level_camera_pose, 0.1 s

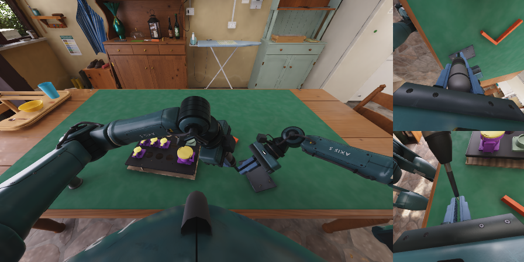R 178 463 261, -70 69 -19, -26 0 97, 8. L 97 340 236, 48 87 14, 31 -31 90, 35. Base. Head 0 44. Camera 541, 0 70 72, 100 0 0
R544616315430569481474500597008 L524585309548587514531469590035 B500500500 E500500

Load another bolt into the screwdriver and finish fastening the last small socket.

R546615316431570481479505598009 L523584309548586514531468590025
